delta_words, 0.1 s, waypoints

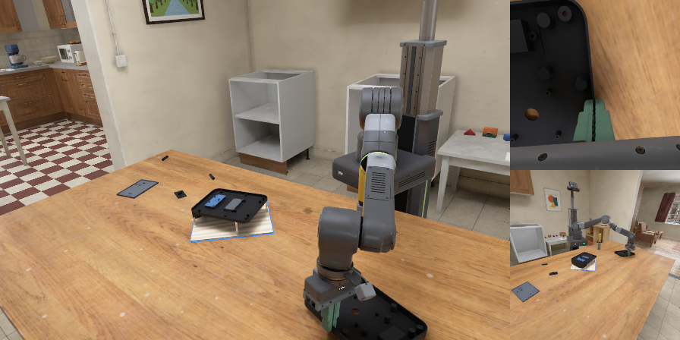R 108 598 551, -8 100 -5, -85 -10 -51, 2. Base. Camera 630, -3 40 92, 100 8 0

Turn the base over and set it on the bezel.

R right 5 up 29 away 3 tipnear 5 tipleft 8 close 2 B500501500
